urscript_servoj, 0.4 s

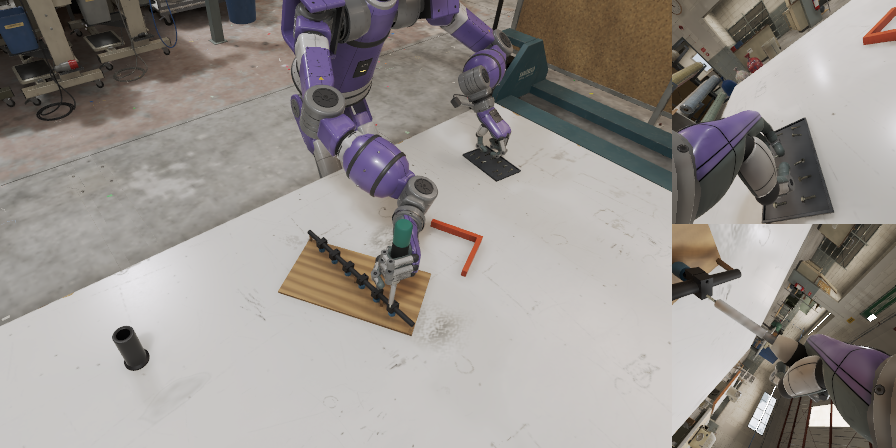R joints 105 31 -92 51 -6 -73 16, 720 -454 942, 0 -100 -3, 100 0 -4, 0, tips 35 63 103, 20 37 69, 5 36 68, -9 33 62. L joints 49 56 -47 136 15 -86 73, 422 202 784, 3 0 -100, -98 -20 -3, 4, tips 17 -33 106, 18 -61 108, 6 -43 74, -10 -40 66. Torso joints 370. Base. Camera 1149 -800 1596, -61 39 -69, 53 85 1
servoj([1.8249, 0.5421, -1.6047, 0.8844, -0.1115, -1.2762, 0.2819]) # right
rq_move(255) # right
set_thumb([0.035, 0.063, 0.103]) # right
set_index([0.020, 0.037, 0.069]) # right
set_middle([0.005, 0.036, 0.068]) # right
set_ring([-0.009, 0.033, 0.062]) # right
servoj([0.8629, 0.9803, -0.8148, 2.3671, 0.2534, -1.4985, 1.2673]) # left
rq_move(245) # left
set_thumb([0.017, -0.033, 0.106]) # left
set_index([0.018, -0.061, 0.108]) # left
set_middle([0.006, -0.043, 0.074]) # left
set_ring([-0.010, -0.040, 0.066]) # left
set_torso([0.370])
set_base([0.000, 0.000, 0.0000])

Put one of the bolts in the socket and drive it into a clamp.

servoj([1.8321, 0.5464, -1.6362, 0.8972, -0.0887, -1.2847, 0.3006]) # right
set_thumb([0.034, 0.064, 0.102]) # right
set_index([0.021, 0.046, 0.057]) # right
set_middle([0.006, 0.043, 0.058]) # right
set_ring([-0.010, 0.043, 0.054]) # right
servoj([0.8590, 0.9803, -0.8170, 2.3641, 0.2497, -1.4941, 1.2685]) # left
rq_move(244) # left
set_thumb([0.017, -0.033, 0.107]) # left
set_ring([-0.010, -0.040, 0.065]) # left
set_torso([0.371])
set_base([0.000, 0.000, -0.0001])
